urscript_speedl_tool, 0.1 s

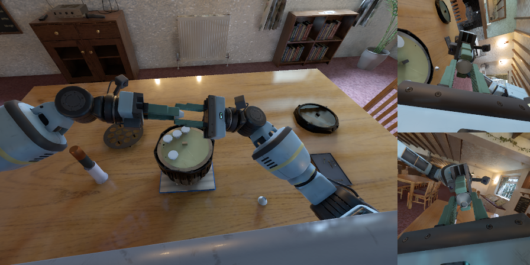R -51 300 324, -96 -25 -12, 2 -48 87, 31. L -65 296 321, 96 24 14, 28 -84 -47, 31. Base. Camera 628, 0 75 66, 100 0 0

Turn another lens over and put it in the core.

speedl(in_tool([0.001, -0.006, 0.000, 0.00, 0.00, 0.00]), a=5) # right
rq_move(149) # right
speedl(in_tool([0.000, 0.000, 0.000, 0.00, 0.00, 0.00]), a=5) # left
rq_move(254) # left
set_base([0.000, 0.000, 0.00])
